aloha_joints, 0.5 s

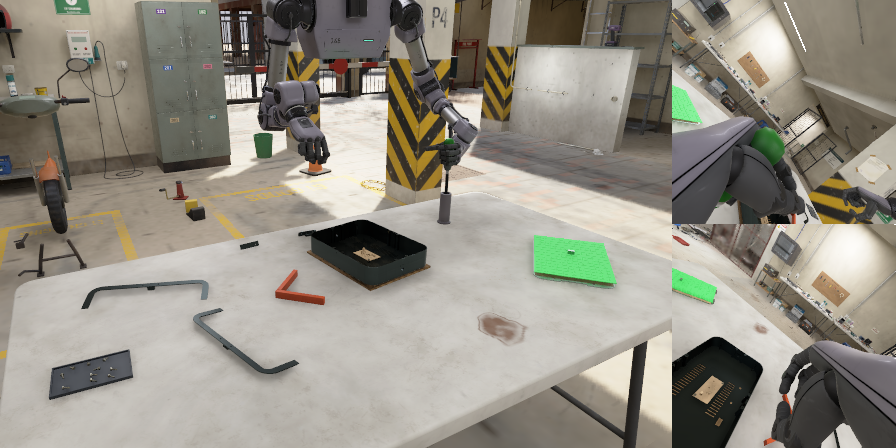R joints -14 7 131 11 -75 -5, 402 -269 291, 9 2 -100, 98 17 9, 1, tips 16 35 108, 22 58 109, 5 44 74, -11 40 66, -27 38 59. L joints -26 31 96 146 -51 -34, 317 192 273, 9 -99 5, -99 -9 -8, 4, tips 15 -19 127, 19 -33 116, 5 -43 77, -11 -39 75, -26 -36 72. Torso joints 643. Base. Camera 1663 -758 641, -85 37 -37, 40 92 -1
[-0.449, 0.546, 1.671, 2.541, -0.890, -0.599, 0.05, 0.015, -0.019, 0.127, 0.019, -0.033, 0.116, 0.005, -0.043, 0.077, -0.011, -0.039, 0.075, -0.026, -0.036, 0.072, -0.236, 0.120, 2.281, 0.189, -1.310, -0.080, 0.01, 0.016, 0.035, 0.108, 0.022, 0.058, 0.109, 0.005, 0.044, 0.074, -0.011, 0.040, 0.066, -0.027, 0.038, 0.059, 0.643, 0.000, 0.000, 0.000]

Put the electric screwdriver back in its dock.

[-0.440, 0.537, 1.653, 2.527, -0.899, -0.601, 0.00, 0.016, -0.024, 0.127, 0.019, -0.031, 0.114, 0.005, -0.043, 0.074, -0.011, -0.040, 0.066, -0.027, -0.037, 0.060, -0.236, 0.119, 2.280, 0.190, -1.309, -0.080, 0.01, 0.016, 0.034, 0.108, 0.022, 0.058, 0.109, 0.005, 0.044, 0.075, -0.012, 0.040, 0.065, -0.027, 0.038, 0.059, 0.643, 0.000, 0.000, 0.000]
